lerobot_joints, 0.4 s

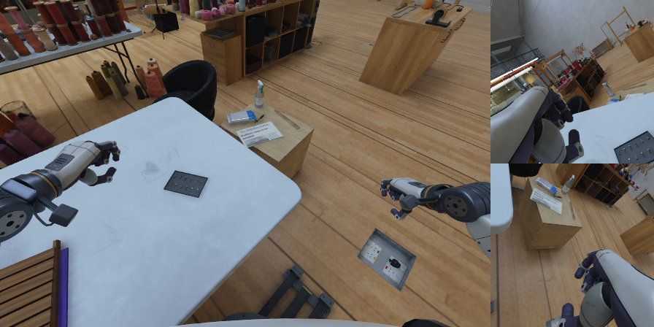R joints -26 53 23 118 50 -62 11, 419 -449 129, 0 0 -100, 100 0 0, 26, tips 16 18 107, 16 76 107, 6 44 75, -10 40 66, -21 39 59. L joints -21 54 22 137 49 -41 14, 471 299 295, 53 -19 -83, -79 25 -56, 5, tips 18 -33 106, 18 -62 108, 6 -44 74, -10 -40 66, -21 -39 60. Torso joints 736. Base. Head -3 49. Camera 127 -3 684, 65 -3 -76, -5 -100 0
{"right_j1.pos": -26.2, "right_j2.pos": 52.7, "right_j3.pos": 23.0, "right_j4.pos": 118.1, "right_j5.pos": 50.3, "right_j6.pos": -61.9, "right_j7.pos": 11.1, "right_grip.pos": 28, "right_thumb_x.pos": 16.3, "right_thumb_y.pos": 18.3, "right_thumb_z.pos": 106.7, "right_index_x.pos": 16.2, "right_index_y.pos": 75.8, "right_index_z.pos": 107.5, "right_middle_x.pos": 6.4, "right_middle_y.pos": 43.6, "right_middle_z.pos": 74.5, "right_ring_x.pos": -9.9, "right_ring_y.pos": 40.3, "right_ring_z.pos": 65.9, "right_little_x.pos": -21.2, "right_little_y.pos": 38.8, "right_little_z.pos": 59.5, "left_j1.pos": -21.2, "left_j2.pos": 53.6, "left_j3.pos": 21.9, "left_j4.pos": 137.2, "left_j5.pos": 49.4, "left_j6.pos": -41.4, "left_j7.pos": 14.4, "left_grip.pos": 5, "left_thumb_x.pos": 17.9, "left_thumb_y.pos": -32.6, "left_thumb_z.pos": 106.0, "left_index_x.pos": 17.9, "left_index_y.pos": -61.6, "left_index_z.pos": 108.1, "left_middle_x.pos": 6.5, "left_middle_y.pos": -43.7, "left_middle_z.pos": 73.8, "left_ring_x.pos": -9.6, "left_ring_y.pos": -39.7, "left_ring_z.pos": 66.3, "left_little_x.pos": -21.2, "left_little_y.pos": -39.0, "left_little_z.pos": 59.5, "t1.pos": 735.7, "forward.pos": 0.0, "left.pos": 0.0, "turn_left.pos": 0.0, "pan.pos": -2.7, "tilt.pos": 49.4}

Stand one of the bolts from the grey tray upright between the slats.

{"right_j1.pos": -26.2, "right_j2.pos": 52.7, "right_j3.pos": 23.0, "right_j4.pos": 118.1, "right_j5.pos": 50.3, "right_j6.pos": -61.9, "right_j7.pos": 11.1, "right_grip.pos": 27, "right_thumb_x.pos": 16.5, "right_thumb_y.pos": 18.1, "right_thumb_z.pos": 106.8, "right_index_x.pos": 16.2, "right_index_y.pos": 75.9, "right_index_z.pos": 107.4, "right_middle_x.pos": 6.4, "right_middle_y.pos": 43.7, "right_middle_z.pos": 74.4, "right_ring_x.pos": -10.1, "right_ring_y.pos": 40.6, "right_ring_z.pos": 65.9, "right_little_x.pos": -20.9, "right_little_y.pos": 39.6, "right_little_z.pos": 60.1, "left_j1.pos": -7.6, "left_j2.pos": 38.3, "left_j3.pos": 4.7, "left_j4.pos": 137.6, "left_j5.pos": 19.7, "left_j6.pos": -60.8, "left_j7.pos": 30.4, "left_grip.pos": 5, "left_thumb_x.pos": 17.9, "left_thumb_y.pos": -32.5, "left_thumb_z.pos": 106.0, "left_index_x.pos": 18.0, "left_index_y.pos": -61.8, "left_index_z.pos": 107.1, "left_middle_x.pos": 6.4, "left_middle_y.pos": -43.0, "left_middle_z.pos": 73.5, "left_ring_x.pos": -9.6, "left_ring_y.pos": -39.7, "left_ring_z.pos": 66.4, "left_little_x.pos": -21.1, "left_little_y.pos": -38.6, "left_little_z.pos": 59.1, "t1.pos": 735.7, "forward.pos": -0.2, "left.pos": 0.1, "turn_left.pos": 0.0, "pan.pos": -2.7, "tilt.pos": 49.4}
